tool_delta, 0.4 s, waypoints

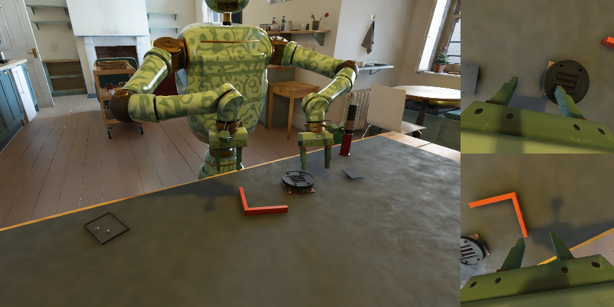R -9 374 725, 0 100 0, -99 0 -12, 52. L 300 423 819, 5 95 -31, -99 0 -14, 76. Base. Camera 1252, 0 41 91, 100 1 0

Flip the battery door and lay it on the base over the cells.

R500500500500500500500 L470340510500514500500 B500500500
